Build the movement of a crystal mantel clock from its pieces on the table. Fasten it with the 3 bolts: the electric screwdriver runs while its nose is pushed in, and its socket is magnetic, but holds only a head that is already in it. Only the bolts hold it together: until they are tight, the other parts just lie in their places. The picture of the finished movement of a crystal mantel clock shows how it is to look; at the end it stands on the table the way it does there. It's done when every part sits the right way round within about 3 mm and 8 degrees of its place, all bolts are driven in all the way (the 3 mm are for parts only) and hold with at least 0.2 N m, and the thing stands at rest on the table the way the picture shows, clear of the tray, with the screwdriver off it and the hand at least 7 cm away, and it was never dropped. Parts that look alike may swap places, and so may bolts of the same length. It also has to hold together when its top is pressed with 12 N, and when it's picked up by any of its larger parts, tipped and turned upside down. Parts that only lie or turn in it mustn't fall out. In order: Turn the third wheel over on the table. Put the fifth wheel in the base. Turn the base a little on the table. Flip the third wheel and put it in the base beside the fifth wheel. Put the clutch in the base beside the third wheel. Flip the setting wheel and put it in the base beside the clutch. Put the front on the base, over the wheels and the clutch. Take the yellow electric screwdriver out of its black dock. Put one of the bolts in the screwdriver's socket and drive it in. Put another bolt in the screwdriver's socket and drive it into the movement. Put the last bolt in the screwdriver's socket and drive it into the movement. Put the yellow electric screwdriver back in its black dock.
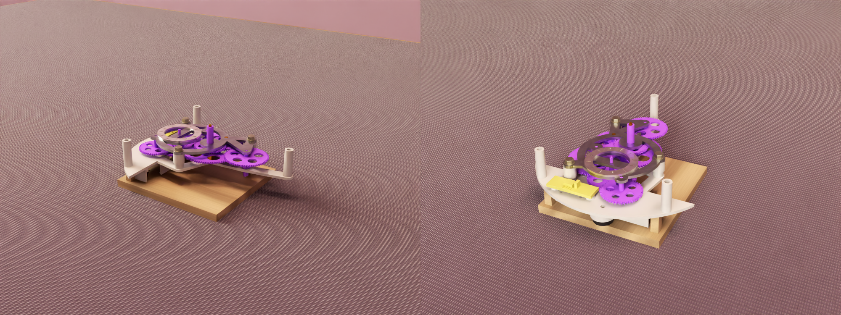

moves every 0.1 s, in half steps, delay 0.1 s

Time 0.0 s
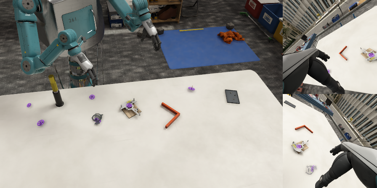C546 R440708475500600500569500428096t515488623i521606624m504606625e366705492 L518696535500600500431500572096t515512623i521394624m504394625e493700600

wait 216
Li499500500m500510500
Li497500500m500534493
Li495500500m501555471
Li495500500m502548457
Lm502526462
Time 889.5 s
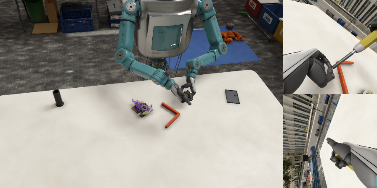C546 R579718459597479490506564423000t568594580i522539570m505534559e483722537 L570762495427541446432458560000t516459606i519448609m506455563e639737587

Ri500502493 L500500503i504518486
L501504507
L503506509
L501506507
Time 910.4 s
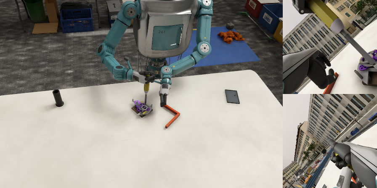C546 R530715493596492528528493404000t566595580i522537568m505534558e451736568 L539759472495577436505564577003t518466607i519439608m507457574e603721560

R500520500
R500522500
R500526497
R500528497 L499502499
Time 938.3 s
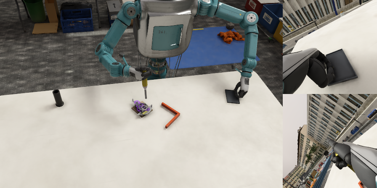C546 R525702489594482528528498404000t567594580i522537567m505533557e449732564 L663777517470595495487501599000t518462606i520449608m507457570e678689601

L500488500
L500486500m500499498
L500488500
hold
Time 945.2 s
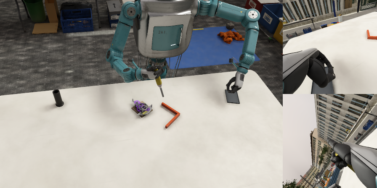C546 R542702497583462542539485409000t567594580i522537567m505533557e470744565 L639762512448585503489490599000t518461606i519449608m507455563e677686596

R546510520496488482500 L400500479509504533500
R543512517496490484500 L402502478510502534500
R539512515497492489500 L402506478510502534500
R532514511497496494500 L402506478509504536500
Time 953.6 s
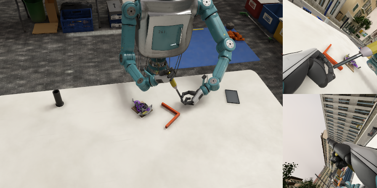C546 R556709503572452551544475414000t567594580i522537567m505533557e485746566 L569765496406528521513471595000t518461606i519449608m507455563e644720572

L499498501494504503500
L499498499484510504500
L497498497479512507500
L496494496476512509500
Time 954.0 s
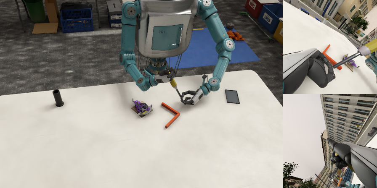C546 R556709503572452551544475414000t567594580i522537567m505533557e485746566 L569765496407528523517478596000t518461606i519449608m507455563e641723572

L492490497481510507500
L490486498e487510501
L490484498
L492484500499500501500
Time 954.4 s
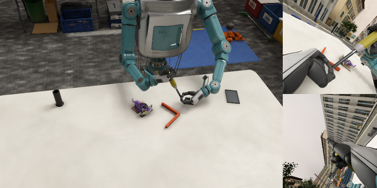C546 R556709503572453551544475414000t567594580i522537567m505533557e485746566 L568764496407527525523489597000t517461606i519449608m507455563e637726572

L493486498
Li504518485
hold
L494490500
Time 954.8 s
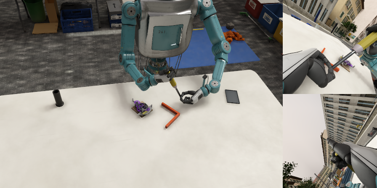C546 R556708503572453551544475414000t567594580i522537567m505533557e485746566 L568763496407527525523489597000t518461607i519449608m507455563e638726572

L497494500
L501500499
L501504499
L501508499
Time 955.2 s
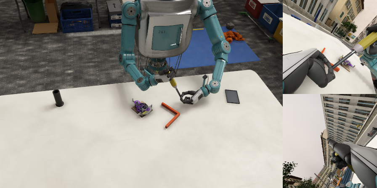C546 R556709503572453551545475414000t567594580i522536567m505533557e485746566 L568763496407527525523489597000t518461606i519449608m507455563e637726572

L500506500
hold
R500498500500500497500
hold
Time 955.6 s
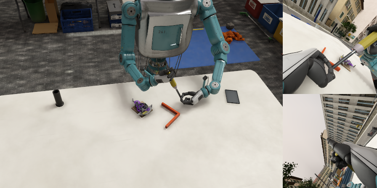C546 R556709503572453551545475414000t567594580i522536567m505533557e485746566 L568764496407526525523489597000t518461607i519449608m507455563e636726572

hold
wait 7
Lt502489494i502510494
Lt499500500i500501500
Lt500501500i500499500
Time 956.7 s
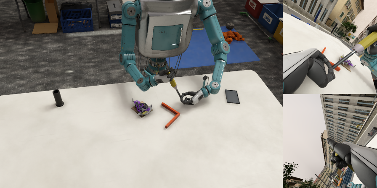C546 R556709503572452551544475414000t567594580i522536567m505533557e485746566 L568764496407526525523489597000t518461607i519449609m507455563e636726572

Lt500502500i500498500
Lt500503500i500497500
Lt500503500i499497501
Lt500505500i499490500m500501504
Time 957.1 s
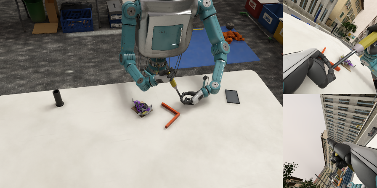C546 R556709503572452551544475414000t567594580i522536567m505533557e486746566 L568764496407526525523489597000t518464607i519446609m507455563e636726572

Lt500503499i499492499m500500506
Lt500501500i499495499m500500506
Lm499500506
R496494498 L511500497499500499500i500501500m499500502
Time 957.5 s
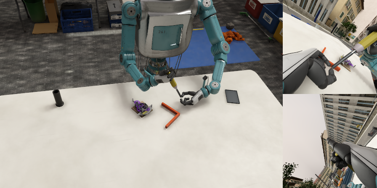C546 R556709503571452551544475414000t567594580i522536567m505533557e486746566 L568764496407526525523489597004t517466607i518439608m507455570e636726572

R487486498 L531500489497500497500m500500502
R473482492498498504500 L535494478492498491500m500500502
R461482482498494510500 L514486468482496484500
R453484473495492515500 L492482463474496478500
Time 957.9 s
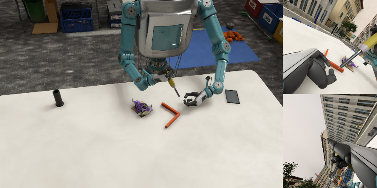C546 R551706501572454552547476415000t567594580i522536567m505533557e481745563 L574764492408534522521495598004t518466607i518440608m506456573e637724571

R453486471495490518500 L481482466472498477500m500501501
R455486471495490521500 L480484470474498475500
R457488472495488524500e452454452 L479486473474498475500m500501501
R458490471494488525500 L479486473474498475500m500500501
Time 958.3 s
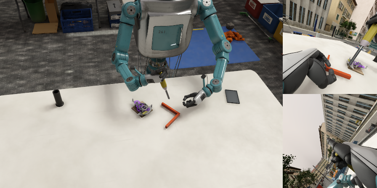C546 R541704495573467559557481420000t567594580i522536567m505533557e472737554 L570761484416553512520510597003t518466607i518440608m506457574e637721568

R460494472494488525500 L478486474474500472500e501472480
R461496474494488525500 L482488475477500473500
R462500478495488524500 L484490477477502473500
R462502478495490521500 L482490475477502473500
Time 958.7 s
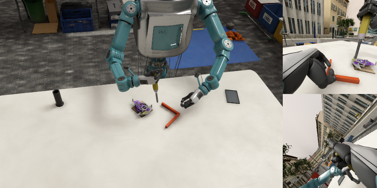C546 R533704490572482567566489426000t567594580i522536567m505533557e466726545 L566759479429570501524523594003t518466607i518440608m506457574e636715564

R462504481495490518500 L479488475477502473500
R464504482495492515500 L479488475478504471500
R468508484495494513500 L479490475478504471500
R472512485497496508500 L479490473480504470500
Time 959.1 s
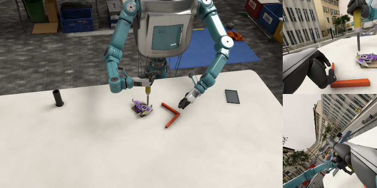C546 R525706486570492571571495430000t567594580i522536567m505533557e465719539 L563758473445583490532532589003t518466607i518440608m506457574e633708558

R479518490498496507500 L478490471481504471500e468440464
R490522496 L478488471482504470500
R496520498 L480490470481506468500e453446471
R500516500 L478488468482506470500
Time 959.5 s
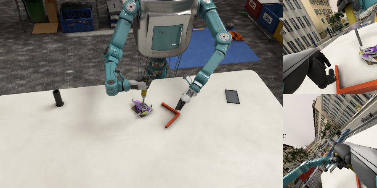C546 R522710484569494572572497431000t567594580i522536567m505533557e466717537 L559756466464591479543536583003t518466607i518440608m506457574e625695551

R501512501 L477494467487504471500e444494487
R501508501 L478498468489504477500
R500502500499500501500 L484508477493502484500
L490512487496502490500
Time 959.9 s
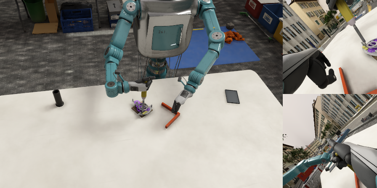C546 R522712484569494573572497431000t567594580i522536567m505533557e467717537 L555756460479594473551534579003t518466607i518440608m506457574e614695549

R500498500 L496516496
R500500500499500501500 L500514497499500499500
L500508500
L500502500
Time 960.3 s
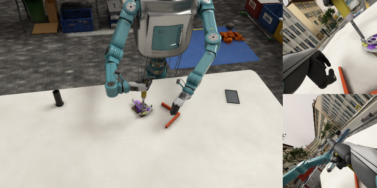C546 R522712484569494573573497431000t567594580i522536567m505533557e467717537 L555759459481594472553534578003t518466607i518440608m506457574e612698549

hold
hold
hold
hold
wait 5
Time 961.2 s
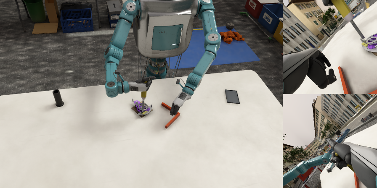C546 R522712484569494573573497431000t567594580i522536567m505533557e467717537 L555759459481594472553534578003t518466607i518440608m506457574e612698549

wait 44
R500500500
R500504497
hold
hold
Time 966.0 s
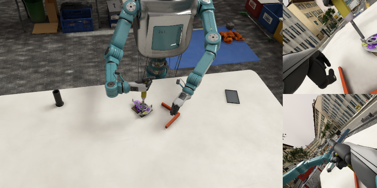C546 R522713484569494573573497431000t567594580i522536567m505533557e467717536 L555759459481594472553534578003t518466607i518440608m506457574e612698549

R499500499
R497502500
hold
R500502500
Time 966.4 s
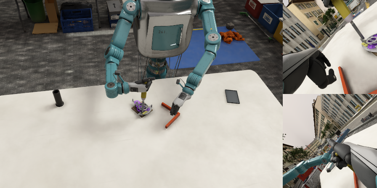C546 R522713484569494573573497431000t567594580i522536567m505533557e467716536 L555759459481594472553534578003t518466607i518440608m506457574e612698549

R500502500
hold
hold
hold
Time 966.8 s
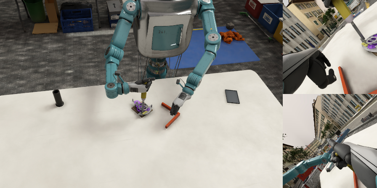C546 R522714484569494573573497431000t567594580i522536567m505533557e467716536 L555759459481594472553534578003t518466607i518440608m506457574e612698549

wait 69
L497500503t500498500i500502500
L483502514504496502500t500496500i501505500e501494499
L467502529510490504500i501505500
L452502540515484507500t500497500i501505500
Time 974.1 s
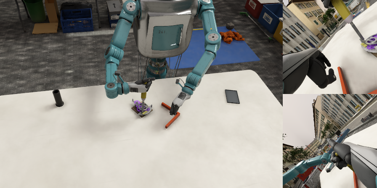C546 R522714484569494573573497431000t567594580i522536567m505533557e467717536 L552759461480594474551533580000t518464607i519443608m506457574e612697549

L445502547520478512500i500505500e498522507
L442502547522476512500t500498500i500504500e488536511
L444500542524474511500t500497500
L441506542524476508500t500496499
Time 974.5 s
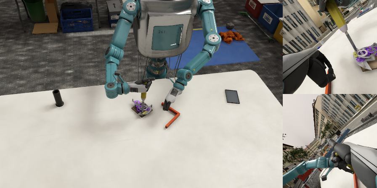C546 R522714484569494573573497431000t567594580i522536567m505533557e467716536 L541759471477596484535523591000t518461607i519448608m506457574e610702550

L444510542522478506500t500499499i500502499
L452514540518482505500t500497498i501505498m500500498
L462516536514486503500t500496497i501506496m500500497
L474518525508490503500i501505497m500500497
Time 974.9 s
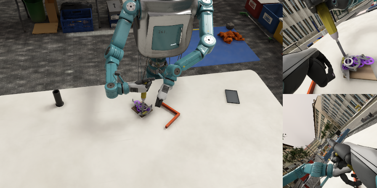C546 R522714484569494573573497431000t567594580i522536567m505533557e467716536 L530762480474596495520510597000t517460606i519449608m506457573e602704551

L483518514506494503500t501496498m500500497
L491518505503498500500t501496498m500500497
L499514501m500500497
L500508500m500500497
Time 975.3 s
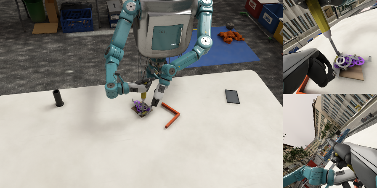C546 R522714484569494573573497431000t567594580i522536567m505533557e467716536 L526765482473596497516507598000t517460606i519449608m506456569e600706552

Lm500500497
Lm500500497
Lm500500497
hold
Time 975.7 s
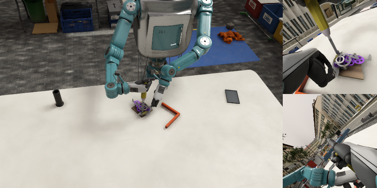C546 R522714484569494573573497431000t567594580i522536567m505533557e467716536 L526766482473596497516507598000t517460606i519449608m507456565e599706552

Lm500499498
hold
Lm500499499
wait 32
L500502500
L499506499
L497506500
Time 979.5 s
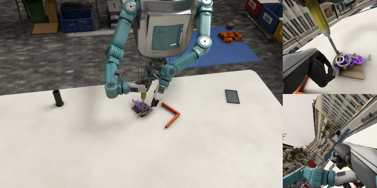C546 R522714484569494573573497431000t567594580i522536567m505533557e467716536 L526766482473596497516507598000t517460606i519449608m507455563e599706553

L500506500
L500506500
L500506500
hold
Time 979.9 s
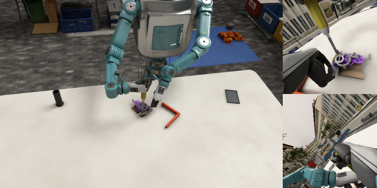C546 R522714484569494573573497431000t567594580i522536567m505533557e467716536 L526768482473596497516507598000t517460606i519449608m507455563e598707553

L500504500
L500506500
L500506500
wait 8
L500508500
L500510500
hold
hold
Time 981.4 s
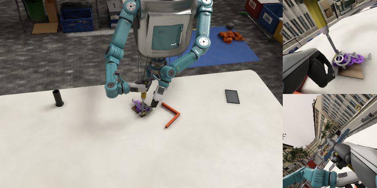C546 R522714484569494573573497431000t567594580i522536567m505533557e467716536 L526768482473596497516508598000t518460605i519450607m507455563e598707553

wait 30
R500504500
R500510500
R501514499
R500514497
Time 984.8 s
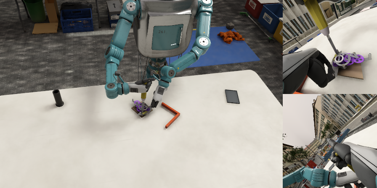C546 R522715484569495573572496431000t567594580i522536567m505533557e468716536 L526768482473596497516508598000t518460605i519450607m507455563e598707553

R499518499
R500522500
R500524500
R500526500
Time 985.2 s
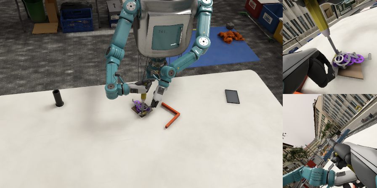C546 R522716484569496573572495431000t567594580i522536567m506533557e469716536 L526768482473596497516508598000t518460606i519449607m507455563e598707553

R501530499
R500532497
R499532499
R500532500
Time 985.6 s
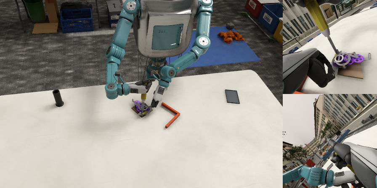C546 R522717484569499573572495431000t567594580i522537567m506533558e469715535 L526768482473596497516508598000t518460606i519449607m507455563e598707553

R500534500
hold
hold
R499534499
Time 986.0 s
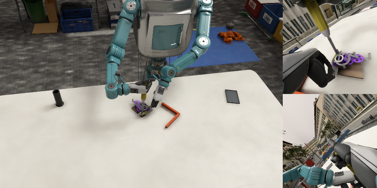C546 R522717484569500573573494431000t568594580i522537567m506533558e469715535 L526768482473596497516508598000t518460606i519449607m507455563e598707553

hold
hold
hold
hold
